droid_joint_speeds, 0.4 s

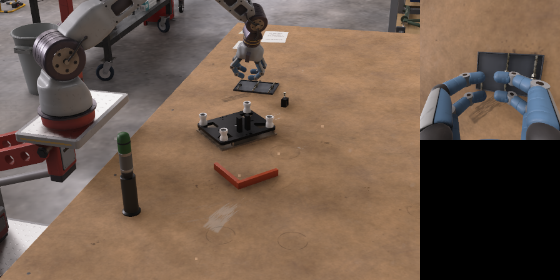R joints -47 54 79 27 46 25, 699 563 52, -19 28 -94, 98 8 -17, 13, tips 18 -15 131, 18 14 130, -18 14 130, -18 -14 131. Torso joints 380. Base. Camera 1272 -1524 928, -29 84 -46, 95 31 -4

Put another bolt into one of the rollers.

[-0.21, 0.18, -0.27, -0.46, 0.24, 0.62, 0.90, 0.000, 0.000, 0.000, 0.000, 0.000, 0.000, 0.000, 0.000, 0.000, 0.000, 0.000, 0.000, 0.000, 0.000, 0.000, 0.000]
